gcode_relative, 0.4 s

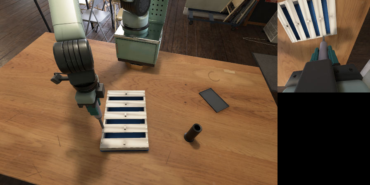R 550 -42 218, 1 0 -100, 97 25 1, 30. Camera 777 154 651, -61 -11 -79, -22 97 4

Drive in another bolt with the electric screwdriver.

G91 G1 X0.4 Y0.0 Z-3.4 A0.0 B0.0 C0.0 S0.0
